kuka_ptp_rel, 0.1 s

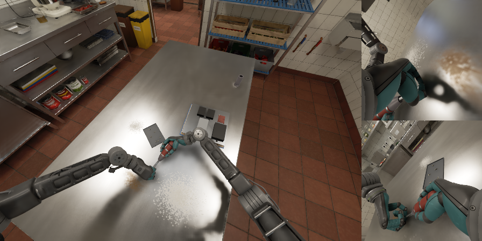R joints 25 11 -39 76 84 -70 18, 428 89 809, -73 61 -31, 68 63 -37, 27, tips 14 25 124, 24 66 125, 6 67 125, -10 43 56. L joints 44 64 -81 114 102 -51 -107, 339 163 759, 24 -24 -94, 66 75 -2, 0, tips 19 -39 107, 19 -52 108, 6 -44 67, -10 -42 59. Torso joints 328. Base. Head 0 58. Camera 228 0 1477, 52 0 -85, 0 -100 0

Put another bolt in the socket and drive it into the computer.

R: PTP_REL {A1 -0.08, A2 -0.02, A3 -0.04, A4 0.08, A5 -0.05, A6 0.06, A7 0.04}
R: GRIP(12.2)
L: PTP_REL {A1 -0.02, A2 0.05, A3 -0.01, A4 0.05, A5 0.00, A6 0.02, A7 -0.01}
L: SET_middle({middle_x 0.0, middle_y 0.7, middle_z -1.2})
L: SET_ring({ring_x 0.0, ring_y -0.3, ring_z -1.0})
